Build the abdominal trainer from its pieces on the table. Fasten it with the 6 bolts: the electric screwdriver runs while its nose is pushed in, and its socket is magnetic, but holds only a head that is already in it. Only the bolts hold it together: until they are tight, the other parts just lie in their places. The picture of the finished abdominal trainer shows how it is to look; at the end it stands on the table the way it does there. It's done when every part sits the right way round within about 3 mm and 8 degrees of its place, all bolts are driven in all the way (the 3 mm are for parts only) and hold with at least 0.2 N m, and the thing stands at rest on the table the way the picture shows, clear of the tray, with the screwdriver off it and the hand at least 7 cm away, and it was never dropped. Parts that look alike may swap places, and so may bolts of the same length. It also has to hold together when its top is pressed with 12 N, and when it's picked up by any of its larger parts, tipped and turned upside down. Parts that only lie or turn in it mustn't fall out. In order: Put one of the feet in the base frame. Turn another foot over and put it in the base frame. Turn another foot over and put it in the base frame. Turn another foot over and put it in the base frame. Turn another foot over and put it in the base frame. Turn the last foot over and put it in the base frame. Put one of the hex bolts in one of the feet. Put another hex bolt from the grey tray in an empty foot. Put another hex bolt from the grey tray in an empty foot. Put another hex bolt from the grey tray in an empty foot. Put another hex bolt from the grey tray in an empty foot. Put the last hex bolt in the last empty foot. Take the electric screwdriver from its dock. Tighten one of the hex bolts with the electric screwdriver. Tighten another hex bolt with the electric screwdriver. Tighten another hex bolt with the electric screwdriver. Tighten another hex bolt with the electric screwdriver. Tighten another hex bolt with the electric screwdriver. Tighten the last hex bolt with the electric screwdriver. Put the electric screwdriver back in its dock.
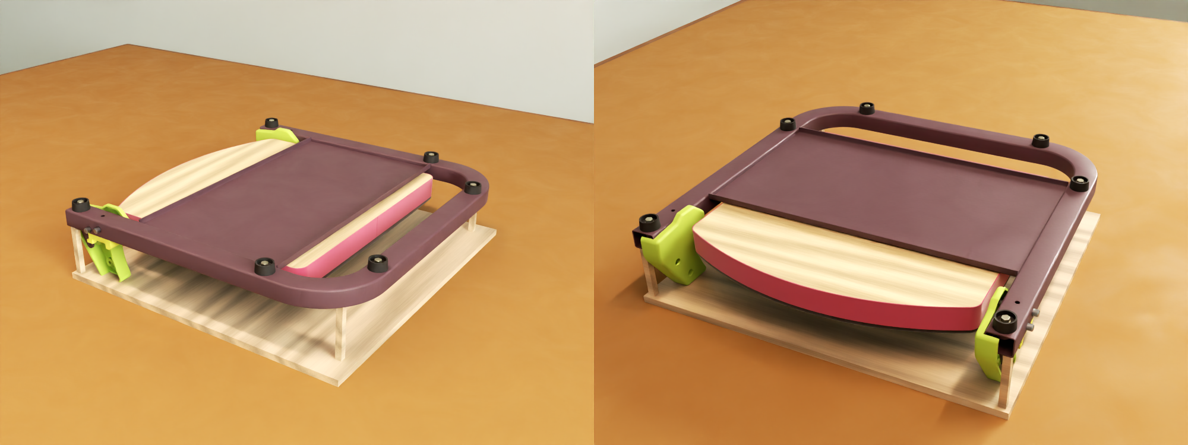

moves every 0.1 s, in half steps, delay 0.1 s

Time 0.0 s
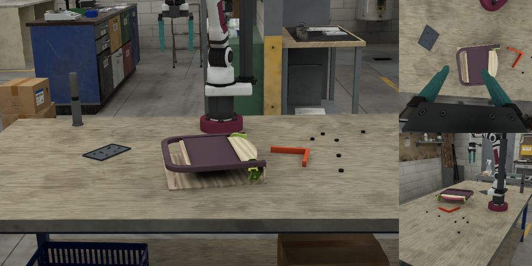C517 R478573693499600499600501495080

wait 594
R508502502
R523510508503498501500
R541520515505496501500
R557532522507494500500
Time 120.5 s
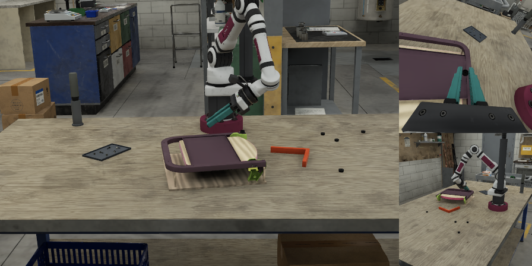C517 R498634694418557505498488599015

R427502510487514526500
R438506508488512523500
R450512506490510519500
R465520504493508516500
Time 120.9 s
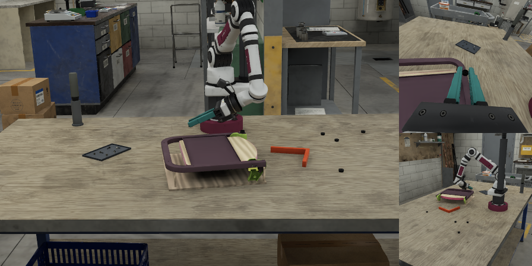C517 R483635697410542510509497600015

R480524502
R493520500498502504500
R497510499
hold
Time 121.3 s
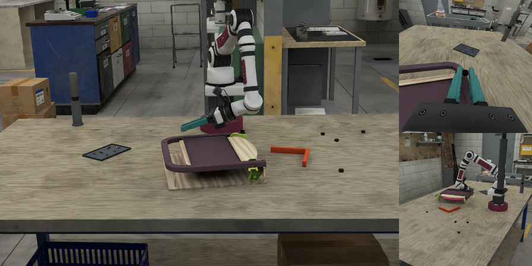C517 R478639697408536512514501599015

hold
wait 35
R500502500
R502504499
R502508499
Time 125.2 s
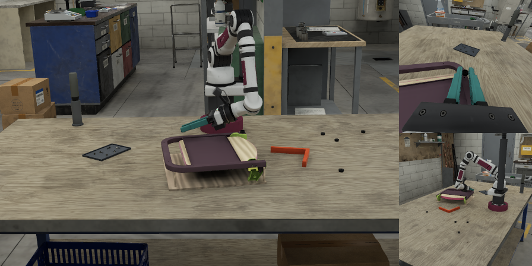C517 R478639697408536512514501599015

R500510500
R500508500
R500508500
R500508500
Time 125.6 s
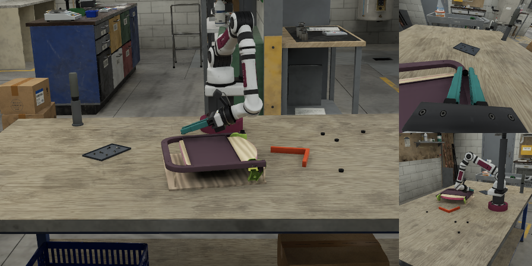C517 R478641697407536512514501599015

R499510498
R501510497
R501508497
R500504500
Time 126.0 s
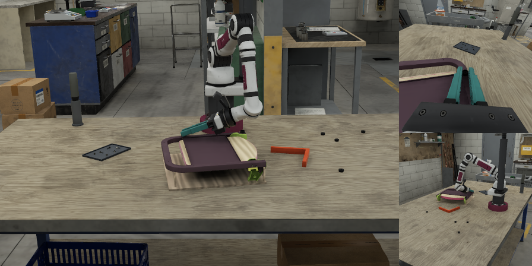C517 R478643697408536512514501599015

R498504501
R500500500
hold
hold
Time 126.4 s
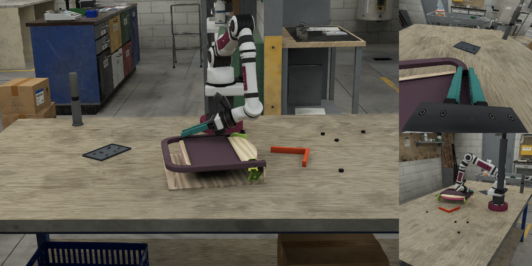C517 R478643697407536512514501599015

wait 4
R498500501
hold
R498500501
R499500503
hold
R498500501
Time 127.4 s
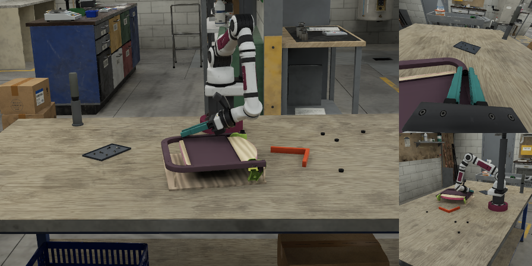C517 R478643697408536512514501599015

R498500501
hold
hold
hold
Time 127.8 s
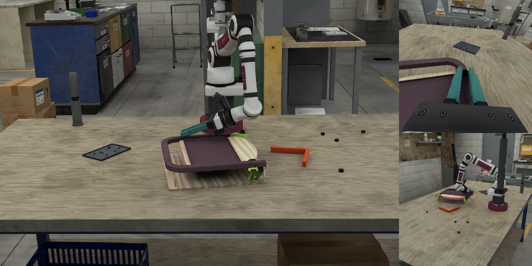C517 R478643697408536512514501599015

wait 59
R500500500500500500508
hold
hold
hold
R500498500
R500490500
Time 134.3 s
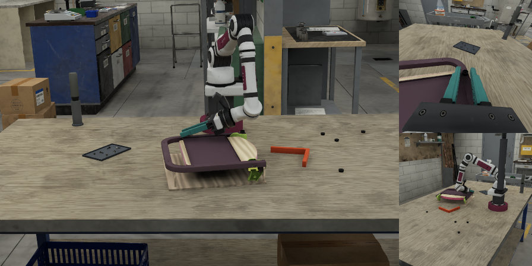C517 R478643697408536512514501599023

R500480500
R510470497501500497500
R521466492498500492500
R546472483497500483500
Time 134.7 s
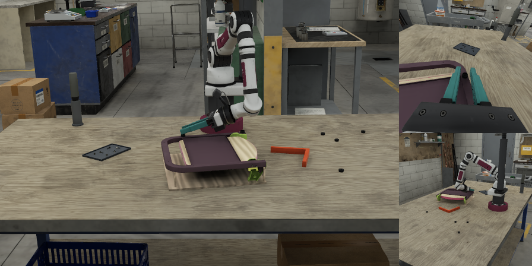C517 R478639697408537512513501599023

R571482475498500476500
R591490470496500470500
R602498468495500464500
R605506466496500461500
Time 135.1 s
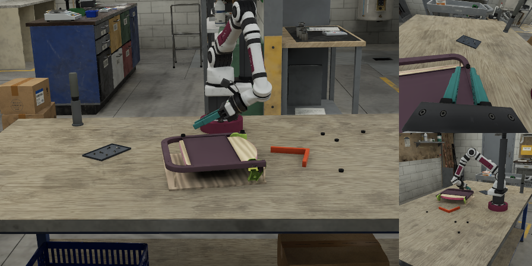C517 R492635692415551511513502599023

R607510465496500461507
R610514462496502461500
R610514459493502460500
R609514457493500460500
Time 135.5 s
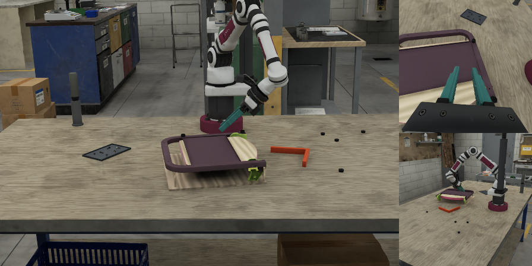C517 R515637685431572509514501599030

R608514458495500459500
R607514456495500459500
R607514456495500459500
R607516456495500459500
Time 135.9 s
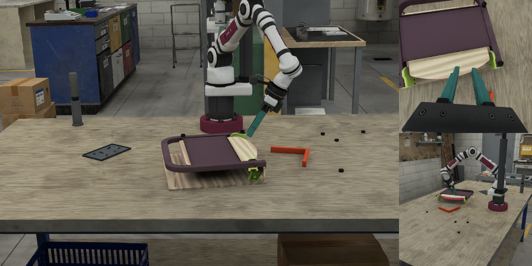C517 R538640676453588506515502599030

R605518457493500460500
R607520456493500460500
R607520456493500460500
R608522458495500459500
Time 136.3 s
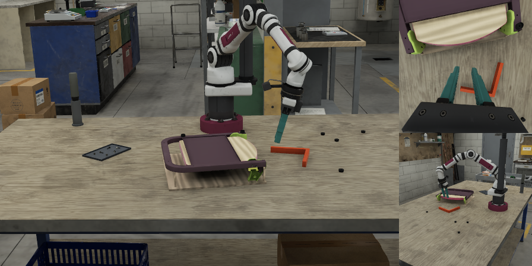C517 R560643667478598502515501599030

R610522462495500459500
R605524462493500460500
R602528461492500463500
R594532464493500465500
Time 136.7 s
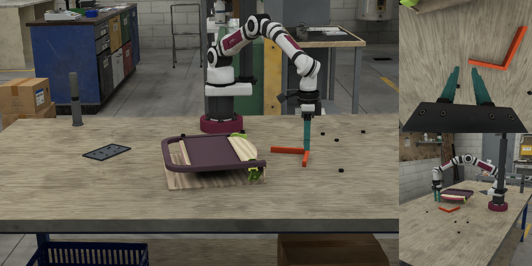C517 R583647659505600499516501599030

R583534468495500468500
R568534474496500472500
R556532481495500480500
R539532487496500486500
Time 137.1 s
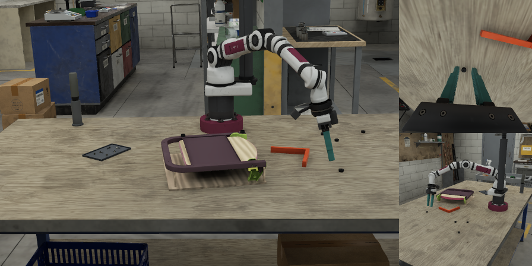C517 R600653652525597496515500599030

R521532492
R508522498
hold
R500502500499502498500
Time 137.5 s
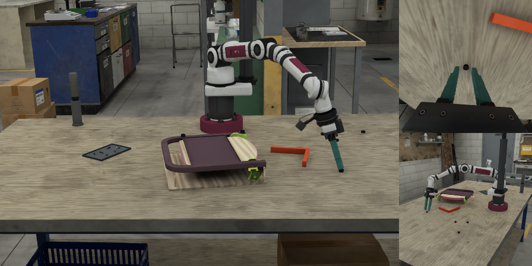C517 R606659651531595495515501599030

hold
hold
hold
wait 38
R500504500
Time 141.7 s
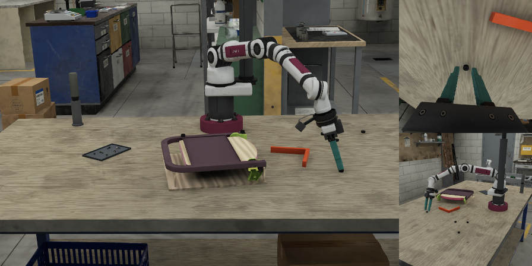C517 R606659651531595494516501599030

R500508500
R500508500
R503508501
R503508501
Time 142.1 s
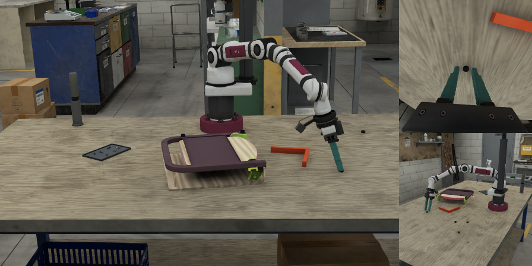C517 R606660651531595494516501599030

R501510502
R500508500
hold
R499502498
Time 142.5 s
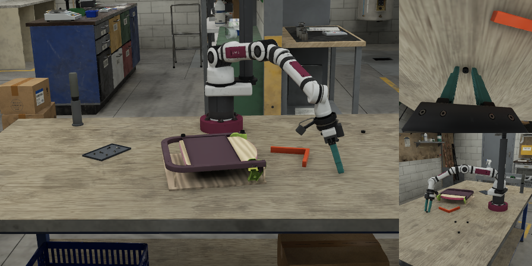C517 R606662651531595494516501599030

R499502498
R499504498
R500504500
R500500500
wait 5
R500500500500500500482
hold
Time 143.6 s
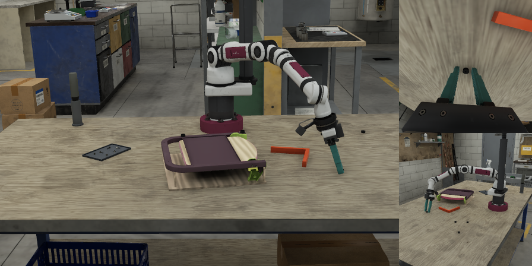C517 R606662651531595494516501599030

hold
hold
hold
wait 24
R500496500
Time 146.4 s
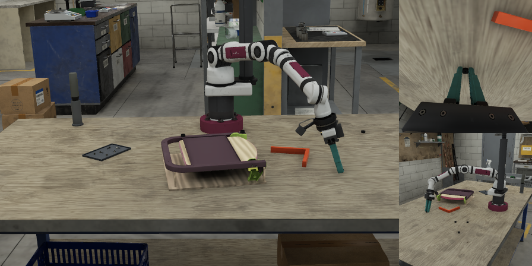C517 R606662651531595494516501599015

R498492501
R498482504499498503500
R497472511497496506500
R494468522495492515500
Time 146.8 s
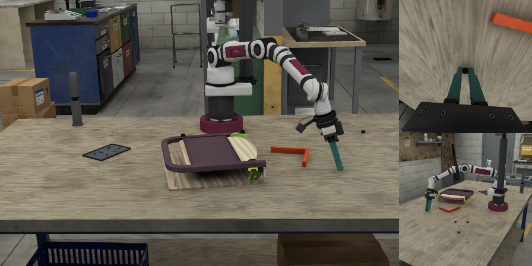C517 R606660651530595494515502599015

R489470532492486523500
R487476542491484528500
R488482546489482532500
R488488546487482533500
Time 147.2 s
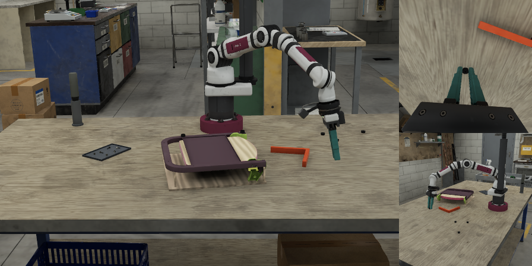C517 R603654658516598489505510599015

R488492546488482535500
R489492545488482535500
R489490548488482535500
R487490549487482533500
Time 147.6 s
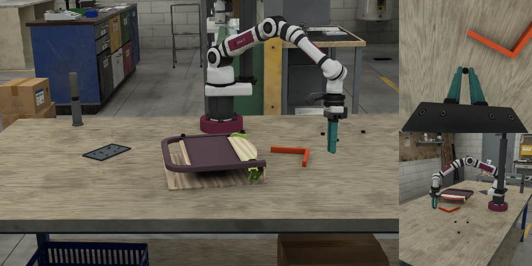C517 R601652668495598481488519598015

R487494549489482532500
R487496549490482534500
R490496550488482535500
R490498547487482533500
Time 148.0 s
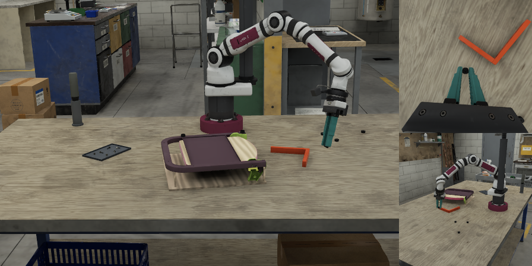C517 R598651678476592470471522593015

R490498547487482533500
R489500545487482533500
R488502544487482533500
R488502544487482533500
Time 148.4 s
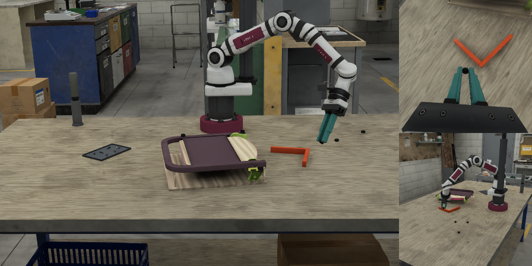C517 R596650687460581457453522586015

R489500545489482532500
R490500547489482532500
R489504545487482533500
R490506543487484533500
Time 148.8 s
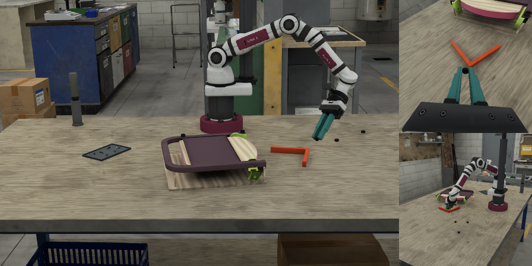C517 R593650697450566444438517576015

R492510542489484532500
R495512540489484529500
R496514537490486527500
R498518532490488522500
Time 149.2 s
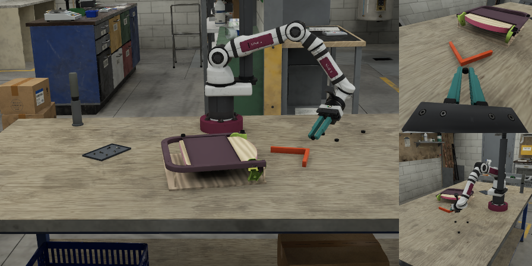C517 R592652705445549433426508567015

R497524527492490518500
R498528520495492512500
R498530508499496505500
R501522502
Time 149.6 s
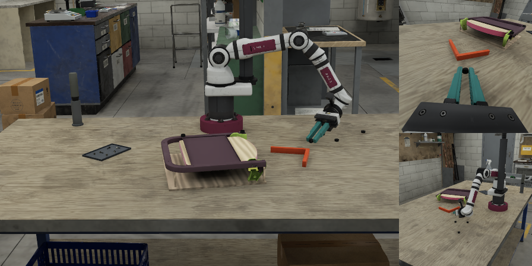C517 R591657710444539427421502561015

hold
R500502500
hold
hold
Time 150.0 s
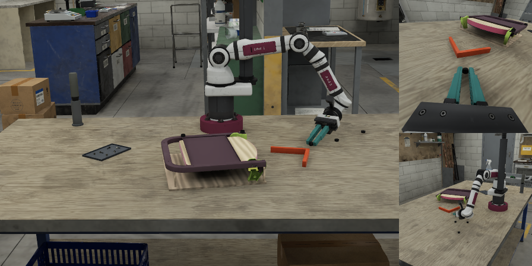C517 R591659710444539427421502561015

hold
R500504500
R501506502
R501506502
hold
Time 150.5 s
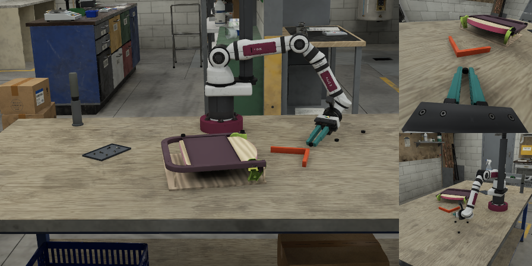C517 R591660710444539427421502561015

R500502500
R500504500
hold
R500500500
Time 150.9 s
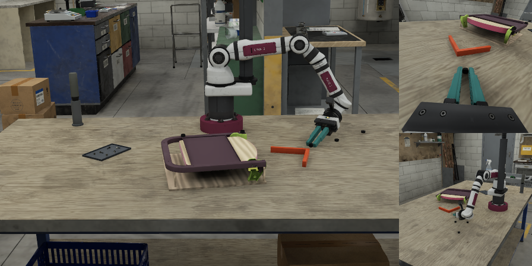C517 R591661710444539427421502561015

hold
hold
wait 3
R500500500500500500515
R499500498501500502506
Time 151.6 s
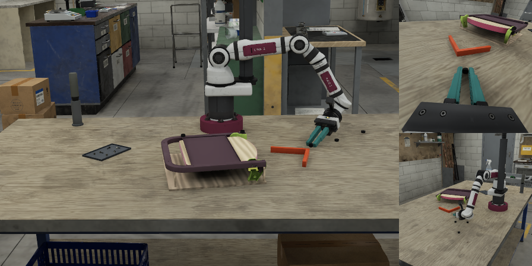C517 R591661710444539427421502561015

hold
R500500500
hold
hold
hold
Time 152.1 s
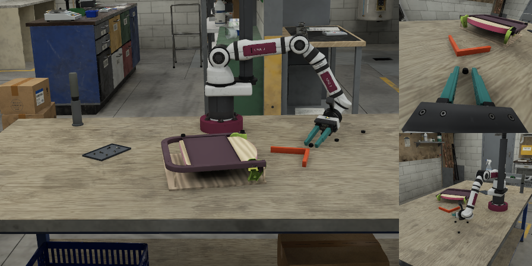C517 R591661710444539427421501561030

hold
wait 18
R500496500500500500509
R500488500
R500480500
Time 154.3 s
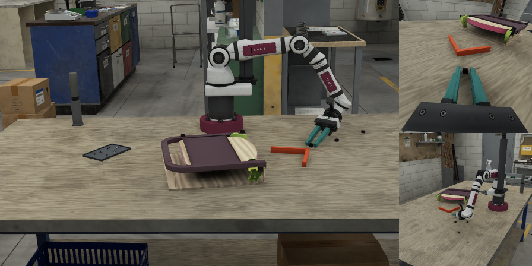C517 R591660710444539427421501561025

R500478500504500495500
R499480498511500491500
R497484499518500487500
R497490499524500481500
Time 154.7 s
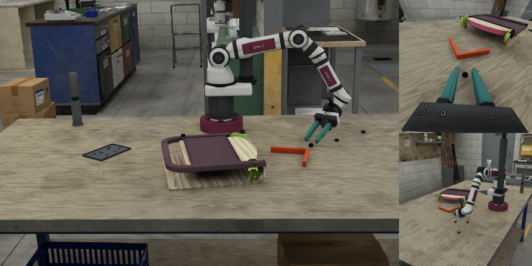C517 R591656710445543428421502561030

R498492497527500479500
R498494497529502478500
R499496498530502476500
R499498498530500476500
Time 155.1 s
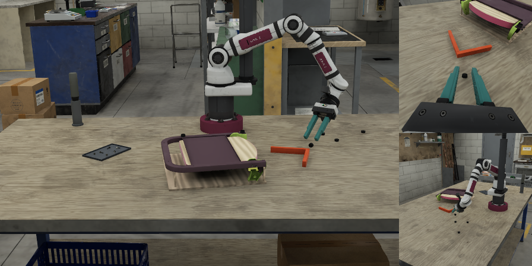C517 R591655710453563438421501561030

R498500497531500477500
R498500497531500477500
R497500499533500476500
R497500499533500476500
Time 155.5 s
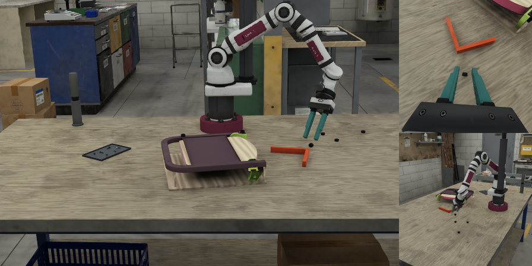C517 R591655710466582454421502562030

R497500499531502477500
R500500500531502477500
R502500499531500477500
R501500497530500476500
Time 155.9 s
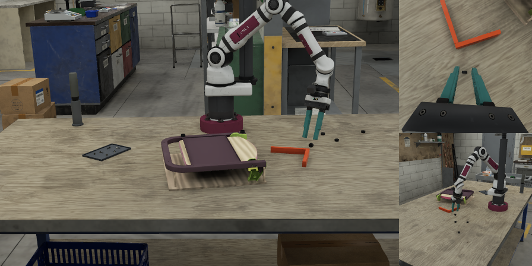C517 R591655710481595474422501563030

R499502498530500476500
R500502500530500476500
R500502500531500477500
R500500500531500477500
